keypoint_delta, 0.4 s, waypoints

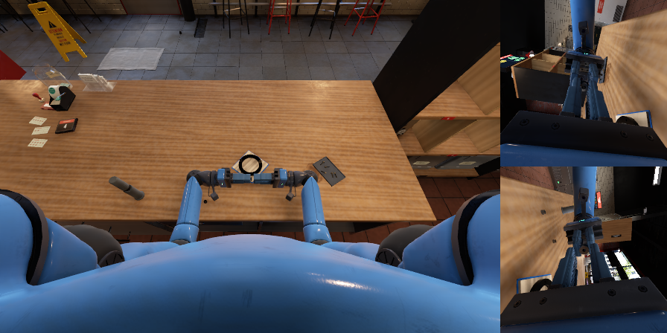R 27 706 314, -100 0 0, 0 -100 0, 25. L -11 706 315, 100 0 -1, 0 100 1, 13. Base. Head 0 62. Camera 846, 0 88 47, 100 0 0

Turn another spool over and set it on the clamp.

R488500500 L500500500499496500499505500 B500500500 E500500
